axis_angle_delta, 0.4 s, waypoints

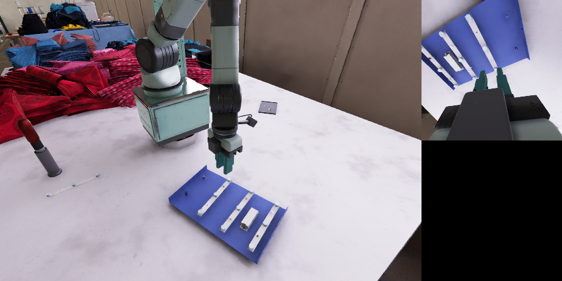R 397 -23 123, 0 0 -100, -100 -7 0, 24. Camera 772 -309 553, -69 44 -58, 56 83 -3

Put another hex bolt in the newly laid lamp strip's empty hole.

position: 0.9 5.4 -0.8; rotation: 0.03 0.06 1.00 24.3
